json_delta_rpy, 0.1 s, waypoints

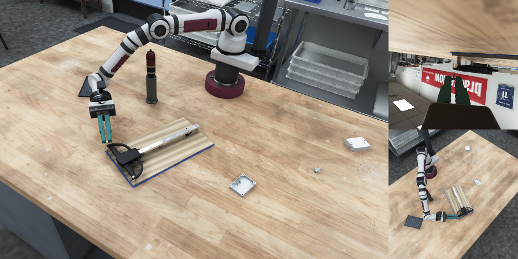R 565 -147 812, 65 71 -26, -74 67 0, 6. Camera 1030 378 1448, -68 -33 -66, -50 86 8

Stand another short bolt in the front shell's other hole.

{"arm": {"position": {"x": 0.0, "y": 0.0, "z": -2.0}, "rotation": {"roll": -0.5, "pitch": -0.2, "yaw": 0.1}, "grip": 0.05}}
